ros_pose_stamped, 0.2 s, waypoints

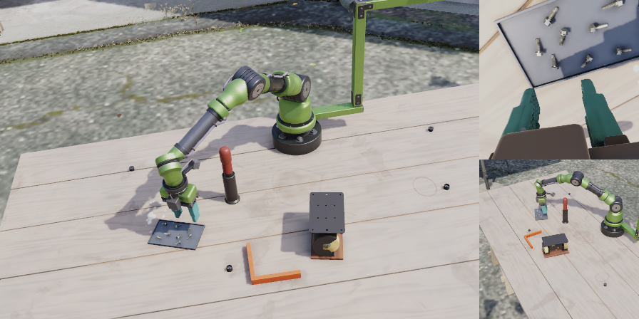R 339 -388 61, -12 7 -99, -49 -87 0, 46. Camera 1516 -245 1210, -77 2 -64, 11 99 -11
pose: {position: {x: 0.3395, y: -0.3881, z: 0.0608}, orientation: {x: -0.965, y: 0.253, z: 0.067, w: 0.016}}
gripper: {position: 0.0462}

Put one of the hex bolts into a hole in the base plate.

pose: {position: {x: 0.3395, y: -0.3880, z: 0.0408}, orientation: {x: -0.968, y: 0.240, z: 0.075, w: 0.018}}
